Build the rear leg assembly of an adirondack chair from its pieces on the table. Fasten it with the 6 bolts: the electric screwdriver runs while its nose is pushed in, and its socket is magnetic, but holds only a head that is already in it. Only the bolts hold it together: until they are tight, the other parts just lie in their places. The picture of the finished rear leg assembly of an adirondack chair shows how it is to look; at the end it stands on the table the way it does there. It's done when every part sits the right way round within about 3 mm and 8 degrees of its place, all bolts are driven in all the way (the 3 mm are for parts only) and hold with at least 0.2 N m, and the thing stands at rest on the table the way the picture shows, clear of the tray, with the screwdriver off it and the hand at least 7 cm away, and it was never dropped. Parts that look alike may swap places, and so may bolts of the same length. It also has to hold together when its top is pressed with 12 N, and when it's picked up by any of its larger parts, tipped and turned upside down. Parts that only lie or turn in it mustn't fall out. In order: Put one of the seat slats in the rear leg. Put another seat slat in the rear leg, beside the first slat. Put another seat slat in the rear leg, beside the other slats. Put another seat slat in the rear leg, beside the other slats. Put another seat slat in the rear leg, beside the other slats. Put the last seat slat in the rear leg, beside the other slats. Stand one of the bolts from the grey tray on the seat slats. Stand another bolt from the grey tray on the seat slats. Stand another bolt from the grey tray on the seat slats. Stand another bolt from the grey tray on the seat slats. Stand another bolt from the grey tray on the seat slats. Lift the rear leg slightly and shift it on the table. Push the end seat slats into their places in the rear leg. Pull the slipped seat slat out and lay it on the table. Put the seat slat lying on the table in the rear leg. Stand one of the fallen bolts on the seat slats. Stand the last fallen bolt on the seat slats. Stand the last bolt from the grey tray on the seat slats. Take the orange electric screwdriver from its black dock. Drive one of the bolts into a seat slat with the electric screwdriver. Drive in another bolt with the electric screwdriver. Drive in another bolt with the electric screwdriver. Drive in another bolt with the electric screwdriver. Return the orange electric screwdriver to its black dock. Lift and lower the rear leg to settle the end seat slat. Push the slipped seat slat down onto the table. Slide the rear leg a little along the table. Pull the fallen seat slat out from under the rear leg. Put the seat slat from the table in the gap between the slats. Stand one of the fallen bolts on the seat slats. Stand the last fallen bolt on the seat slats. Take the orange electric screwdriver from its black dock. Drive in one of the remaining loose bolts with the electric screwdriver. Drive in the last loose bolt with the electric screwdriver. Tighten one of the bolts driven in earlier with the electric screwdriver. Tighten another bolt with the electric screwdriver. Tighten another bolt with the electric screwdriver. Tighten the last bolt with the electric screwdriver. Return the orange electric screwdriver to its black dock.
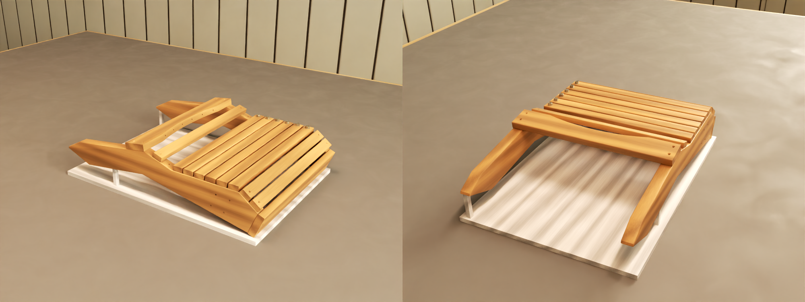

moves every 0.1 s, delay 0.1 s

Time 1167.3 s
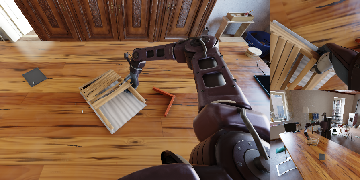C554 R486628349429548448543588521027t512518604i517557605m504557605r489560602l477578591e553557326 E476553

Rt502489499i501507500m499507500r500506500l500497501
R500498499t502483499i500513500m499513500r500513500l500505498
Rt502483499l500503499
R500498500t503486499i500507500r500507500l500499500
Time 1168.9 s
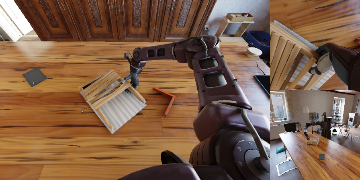C554 R486627349428547448543588521042t511513604i518568605m503567604r489571602l477573592e554557326 E476553

R505498504499500505500t501491500m500508501l500503500
R505498504498500505500t502496500i500501500m500505501r500499500l500501500
R505498503498500505500t502492500i500504500m500510500r500503500l500502499
R504497503499500504500t501495500m500511500l500502499
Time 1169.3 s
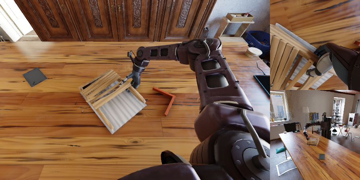C554 R488626351426541447537591519054t512505604i518573605m503570605r489573602l477576591e556558326 E476553

R504496503499499504500t500499500i500501500m500509500r500502500l500501500
R504497503499499504500t500498500i500503500m501512499r500504500l500502500
R503497502499500504500m501509499l500502500
R503497502499500504500m500503499l500502499
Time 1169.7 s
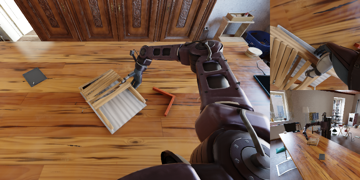C554 R490625352424536446532593518065t513501605i518577605m503580605r489577602l477578591e557560325 E476553

R503497503m500501500
R504497503m500498500
R504497502m500496501e500497501
R504497503
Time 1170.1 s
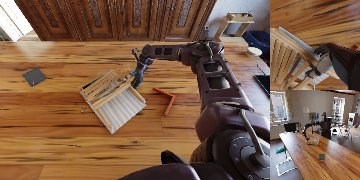C554 R491624353423533446529594517068t513500605i518578605m504582605r489579602l477580590e558561325 E476553

R504497503
R504498503
R504498503
R503498502
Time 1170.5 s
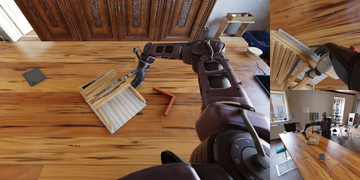C554 R493622355423534446529594517067t513500605i518578605m504579606r489579602l477580590e558559325 E476553

hold
hold
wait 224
R499498499
R500497500
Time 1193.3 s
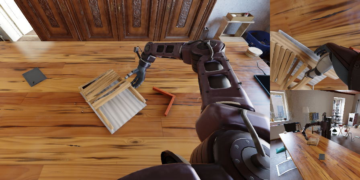C554 R494622356423534446529594517067t513500605i518578605m504579606r489579602l477580590e558559325 E476553

R501492501500500499500
R503488501501500498500
R503485502501500497500
R503483502501500497500
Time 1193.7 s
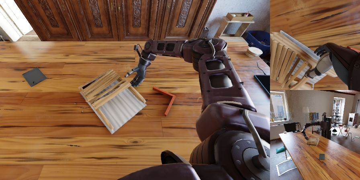C554 R494619356423535446530594518067t513500605i518578605m504579606r489579602l477580590e559558325 E476553

R502481501501500497500
R501479500501500497500
R500478499501500497500
R499480499501500497500
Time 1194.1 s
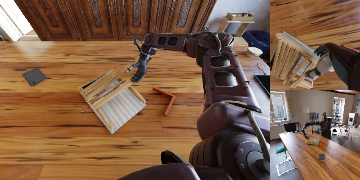C554 R495612357425539447534592519067t513500605i518578605m504579606r489579602l477580590e560553325 E476553

R499485499e500488500
R499492499
R499497499500500499500
hold
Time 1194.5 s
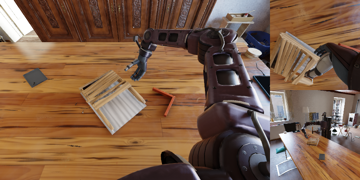C554 R495609357426541447536591519067t513500605i518578605m504579606r489579602l477580590e560551325 E476553

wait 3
Rm500499500l500499501
Rt500498500i499503500m500490498r500496500
Rt500495500i497507500m500473489r500480496l501488503
Rt500492499i496509499m501461469r501460479l504465497
